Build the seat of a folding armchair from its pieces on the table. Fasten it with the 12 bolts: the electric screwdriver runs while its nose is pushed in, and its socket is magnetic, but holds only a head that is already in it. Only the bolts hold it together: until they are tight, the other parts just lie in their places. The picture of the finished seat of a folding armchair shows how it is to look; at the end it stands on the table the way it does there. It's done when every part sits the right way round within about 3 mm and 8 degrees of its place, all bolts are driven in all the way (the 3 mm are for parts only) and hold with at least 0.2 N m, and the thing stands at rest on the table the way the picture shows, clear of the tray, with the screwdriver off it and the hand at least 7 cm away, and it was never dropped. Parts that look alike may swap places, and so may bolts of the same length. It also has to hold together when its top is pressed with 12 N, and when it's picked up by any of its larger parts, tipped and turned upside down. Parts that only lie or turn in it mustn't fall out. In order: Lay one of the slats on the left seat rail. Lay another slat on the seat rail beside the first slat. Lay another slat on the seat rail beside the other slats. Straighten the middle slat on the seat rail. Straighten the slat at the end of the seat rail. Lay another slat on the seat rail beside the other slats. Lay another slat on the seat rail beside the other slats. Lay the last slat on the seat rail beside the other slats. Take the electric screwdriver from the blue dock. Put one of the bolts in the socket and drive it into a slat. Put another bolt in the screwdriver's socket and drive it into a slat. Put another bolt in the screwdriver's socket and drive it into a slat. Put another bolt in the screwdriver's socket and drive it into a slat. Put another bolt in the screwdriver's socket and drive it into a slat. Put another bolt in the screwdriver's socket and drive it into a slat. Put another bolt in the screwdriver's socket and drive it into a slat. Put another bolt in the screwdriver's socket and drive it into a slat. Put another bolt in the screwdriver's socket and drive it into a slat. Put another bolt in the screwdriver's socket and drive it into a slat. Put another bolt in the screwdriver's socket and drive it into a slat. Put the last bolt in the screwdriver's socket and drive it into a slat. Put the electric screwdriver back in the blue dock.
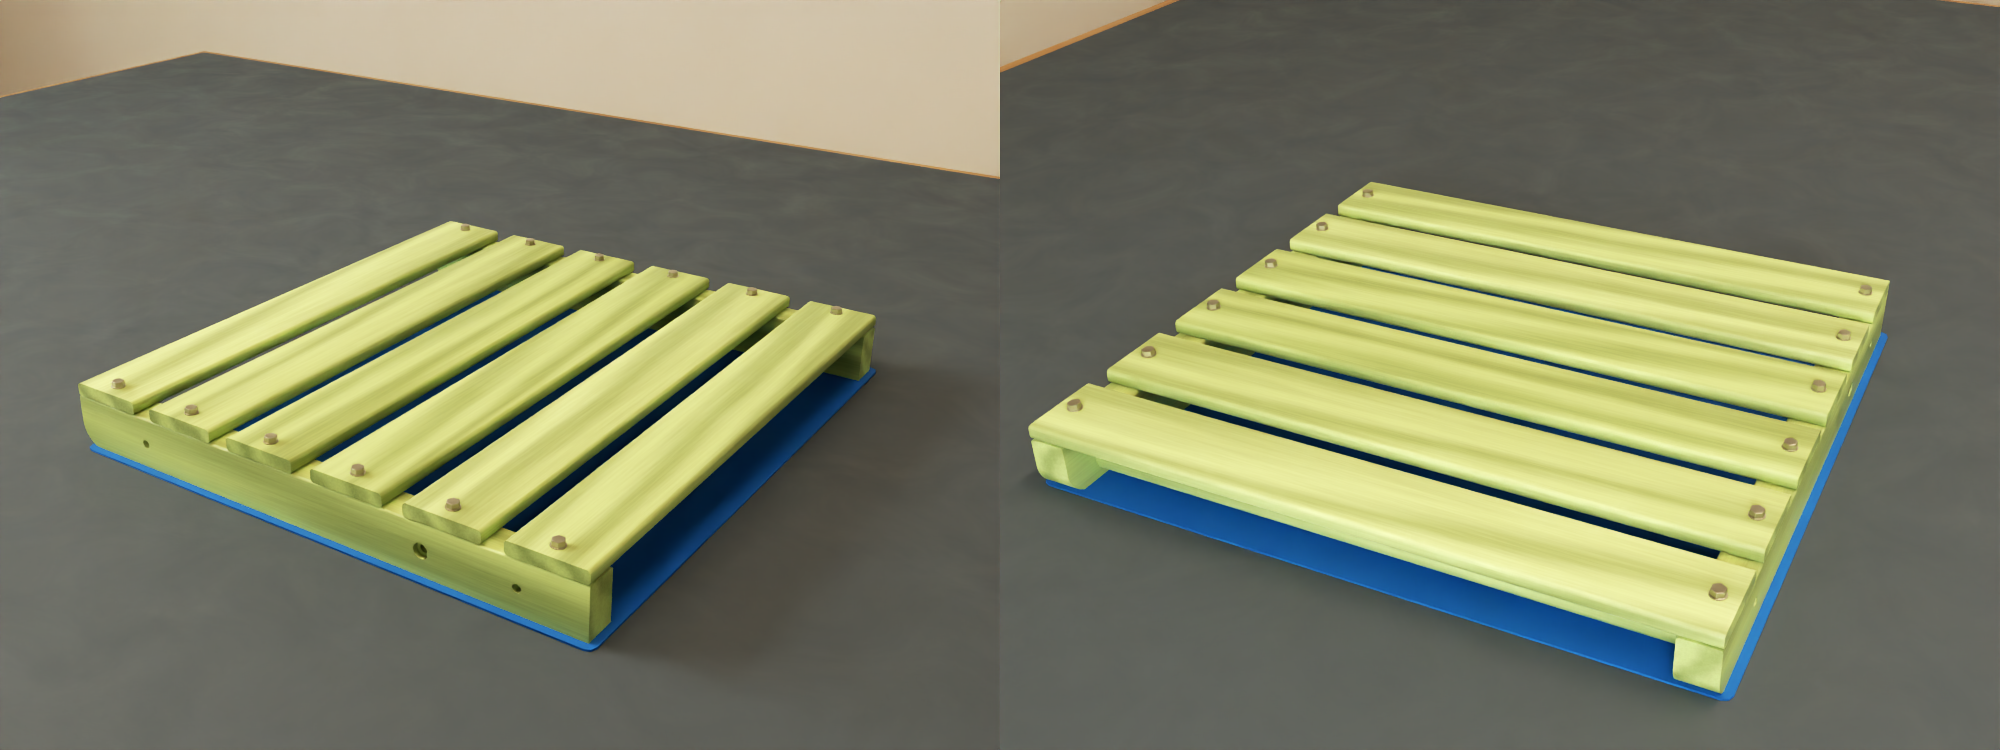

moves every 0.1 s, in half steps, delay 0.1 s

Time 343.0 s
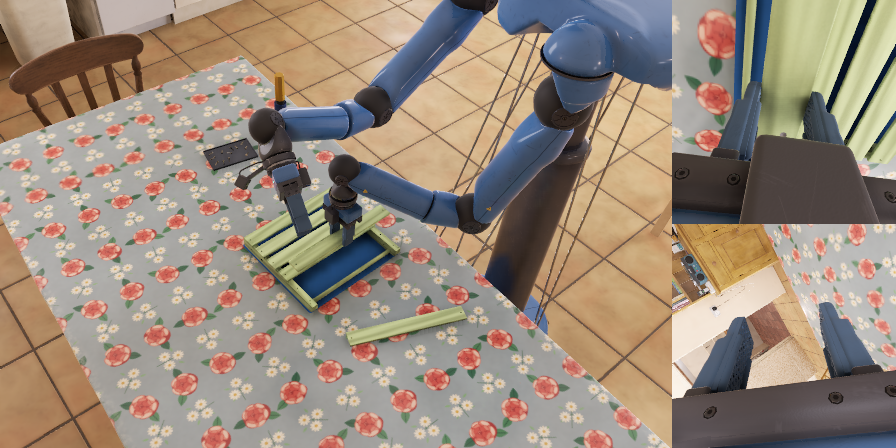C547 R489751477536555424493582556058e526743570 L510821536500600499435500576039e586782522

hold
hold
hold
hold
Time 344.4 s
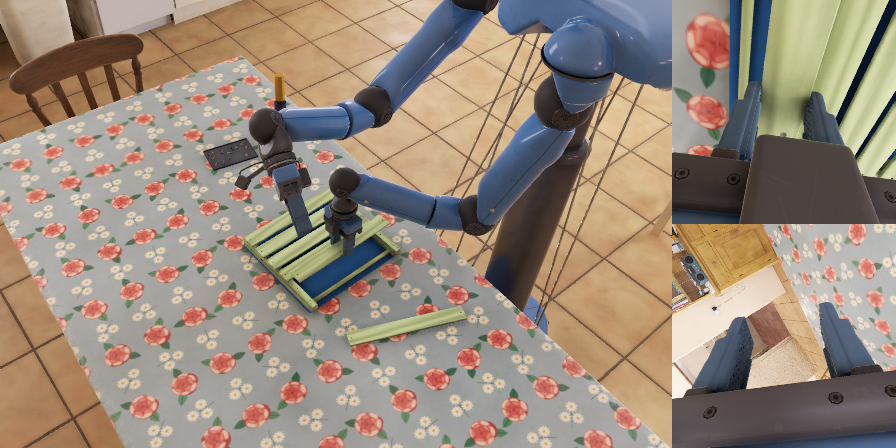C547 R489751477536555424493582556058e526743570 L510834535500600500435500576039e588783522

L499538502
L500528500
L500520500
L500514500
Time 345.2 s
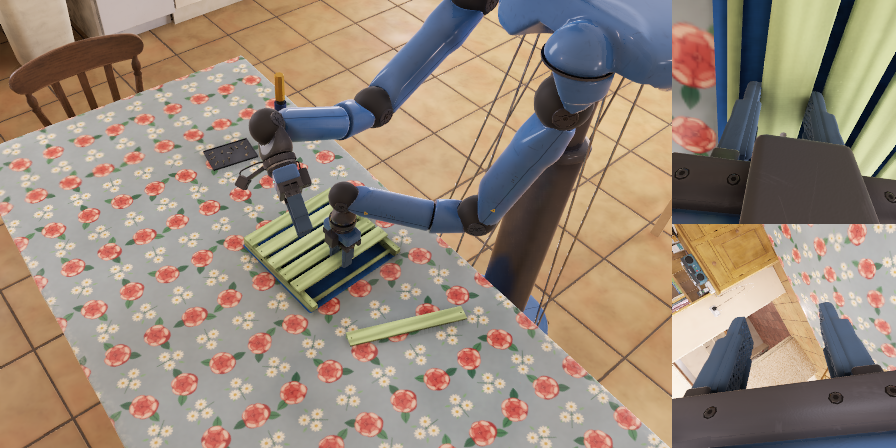C547 R489751477536555424493582556058e526743570 L510843536500600500435500576039e589783522

hold
L498500499
L499502498
L503502497
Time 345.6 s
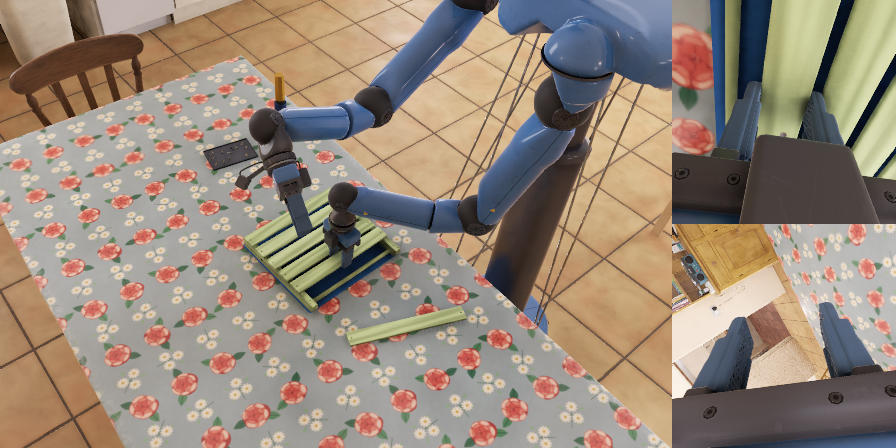C547 R489751477536555424493582556058e526743570 L510843536500600500435500576039e588783522

L504502499
L501502502
L499502504
L497500503
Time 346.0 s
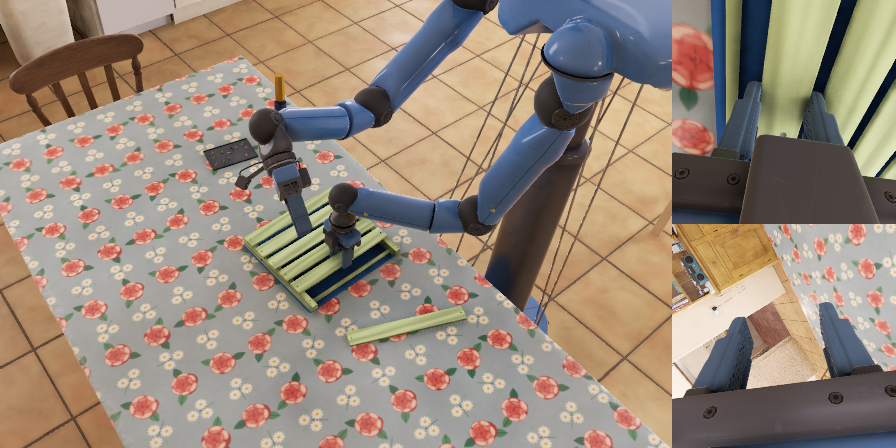C547 R489751477536555424493582556058e526743570 L510844536500600499435500576039e589783522

L496500501
L497502497
L499502498
L500504500
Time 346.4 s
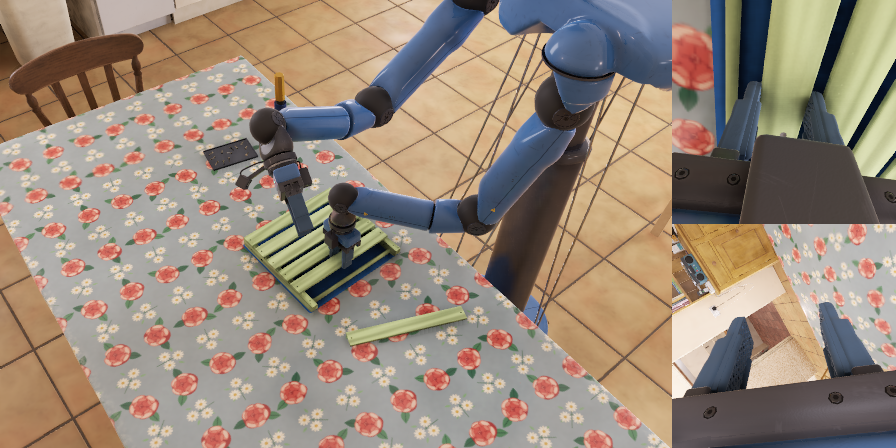C547 R489750477536555424493582556058e526743570 L510844536500600499435500576039e588783522

hold
hold
hold
hold
hold
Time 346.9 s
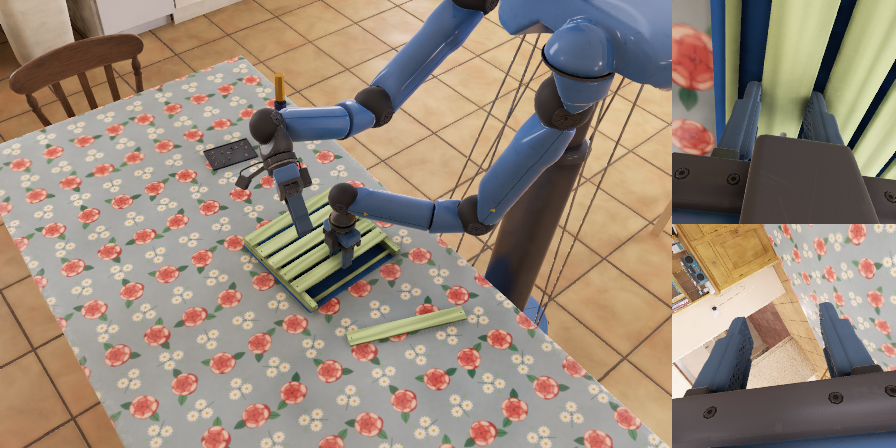C547 R489750477536555424493582556058e526743570 L510844536500600499435500576039e588783522

hold
hold
hold
L500504500500500500514
L500504500500500500503
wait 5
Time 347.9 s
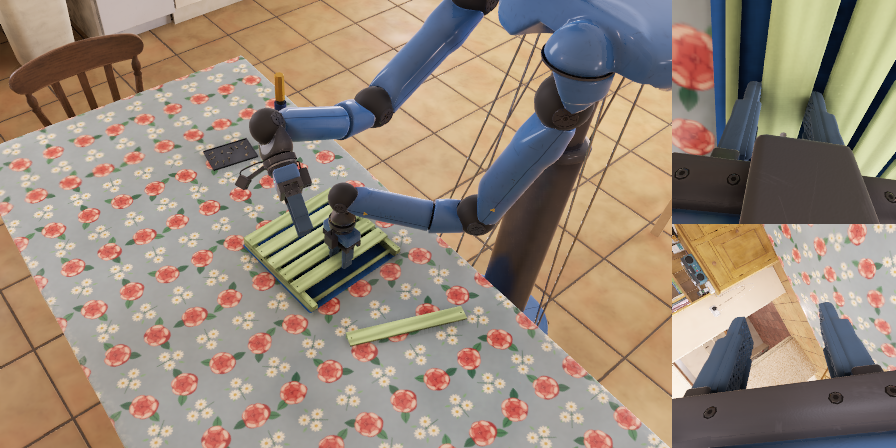C547 R489750477536555424493582556058e526743570 L510844536500600499435501576042e588783522

hold
hold
hold
hold
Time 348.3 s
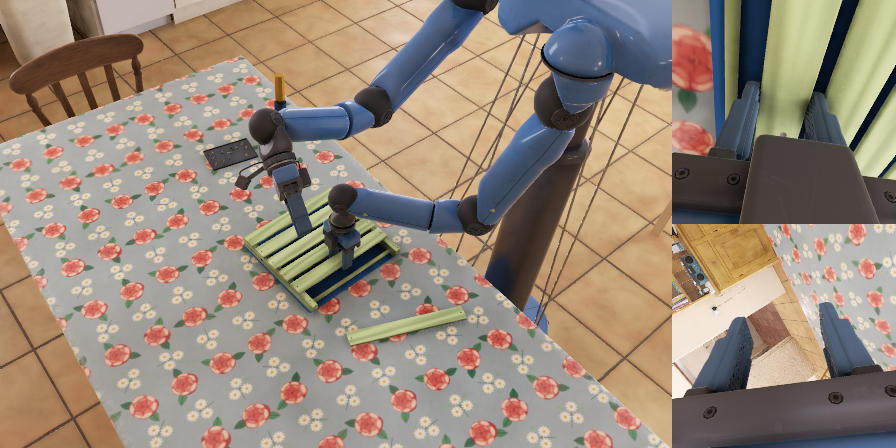C547 R489751477536555424493582556058e526743570 L510845536500600499435500576042e588783522

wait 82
L500498500
hold
L500490500
L500480500
L502468499
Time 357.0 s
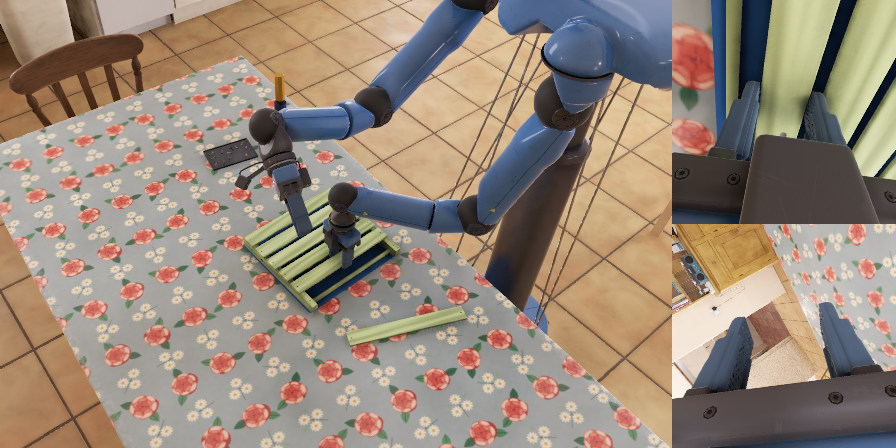C547 R489751477536555424493582556058e526743570 L510842536500600499435500576042e588783522

L503454497500502500516
L516456474500508500500
L532468441500514500500
L543484419501518498500
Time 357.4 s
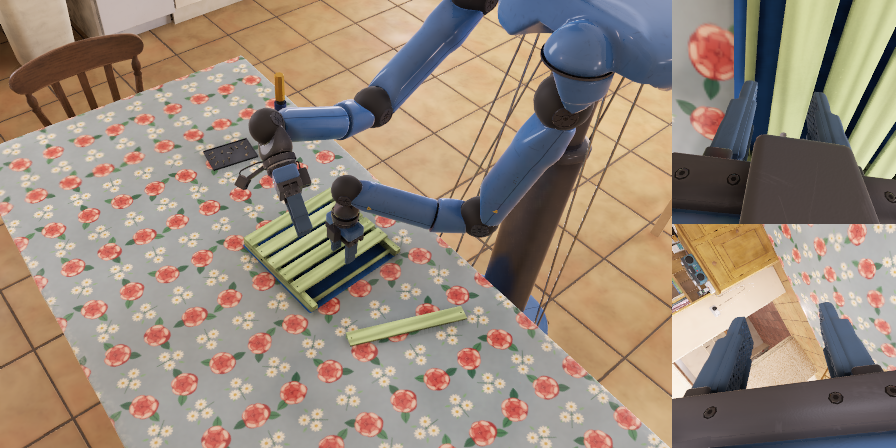C547 R489751477536555424493582556058e526743570 L513834529499600499439500579058e593784520

L547496414501520498500
L548502414500522500500
L547504412498522499500
L547506414498522499500
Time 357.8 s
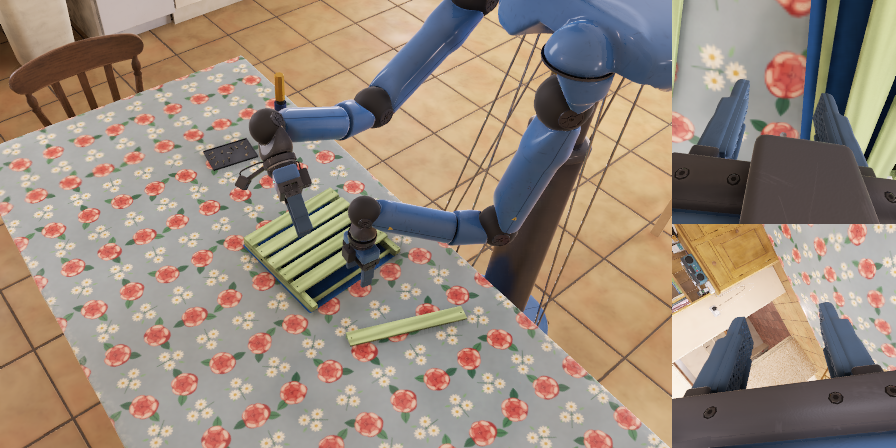C547 R489751477536555424493582556058e526743570 L524833510500600500453500588058e602786516

L548506416500522500500
L545504418500520500500
L542504421498520499500
L534504435498518499500
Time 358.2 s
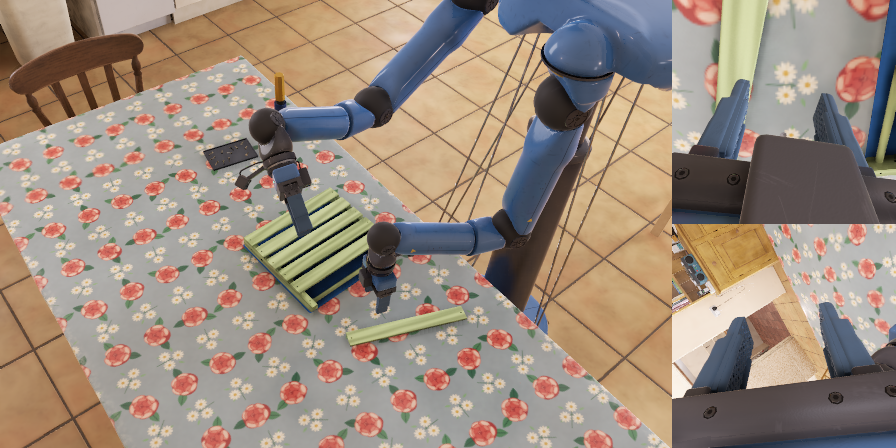C547 R489750477536555424493582556058e526743570 L533834494499600501466499594058e608787516

L524504455498512499500
L513502477
L505500491498502499500
hold
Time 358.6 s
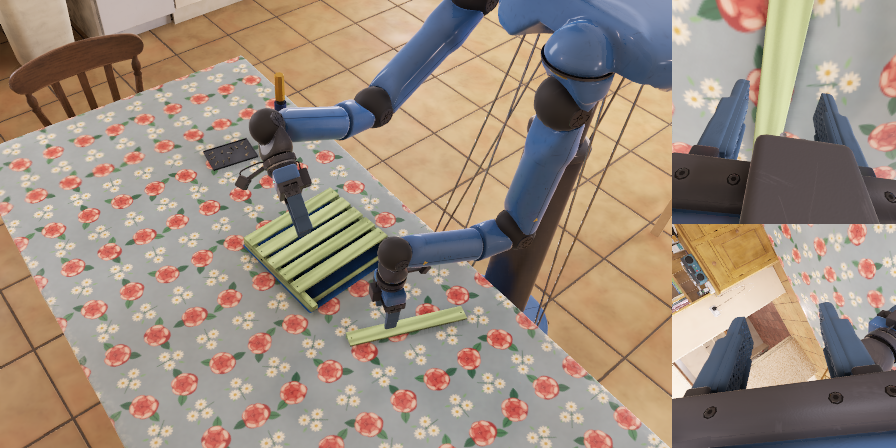C547 R489751477536555424493582556058e526743570 L537835485500600500473500596058e610787516

hold
hold
hold
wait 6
L510504503
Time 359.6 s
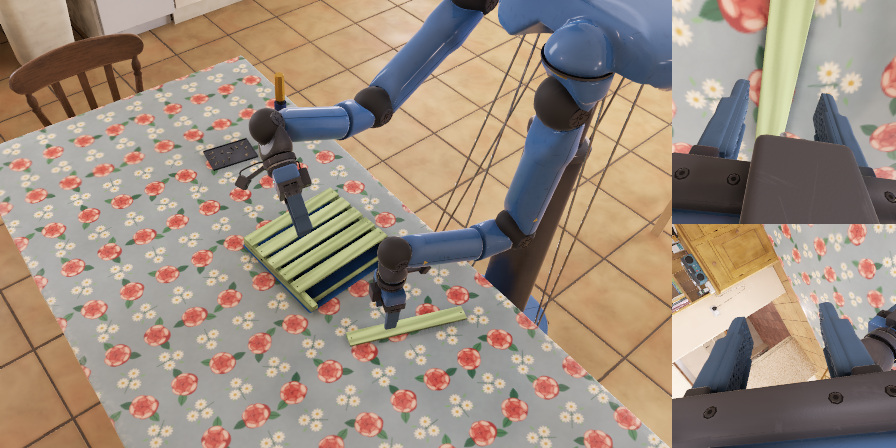C547 R489751477536555424493582556058e526743570 L537835485500600500473500596058e610787516

L525510507
L543520511500498500500
L559528513
L559536513
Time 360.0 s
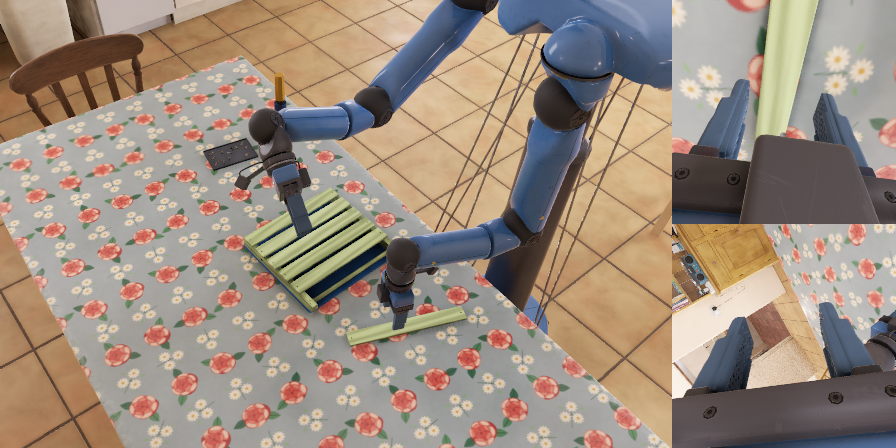C547 R489751477536555424493582556058e526743570 L546839487500600500472500596058e619787519

L543540511
L523536507
L510530503
L504524499
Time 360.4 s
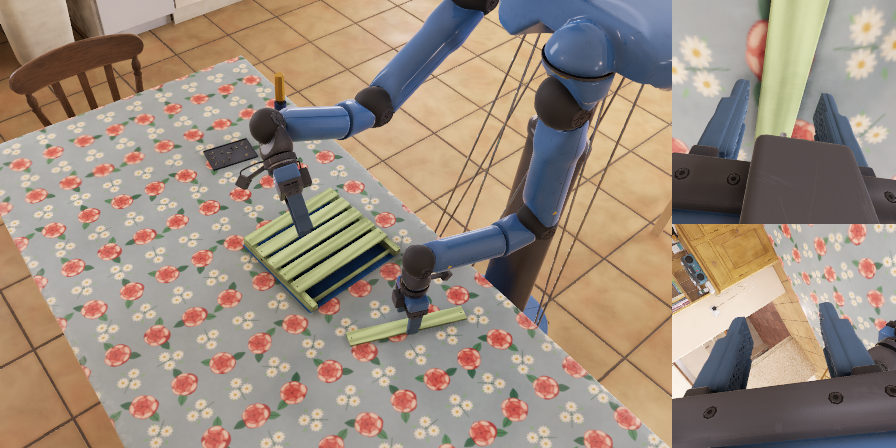C547 R489750477536555424493582556058e526743570 L552847489500600500472500596058e625786522

L501518498
L502514501
L500508500
L500506500
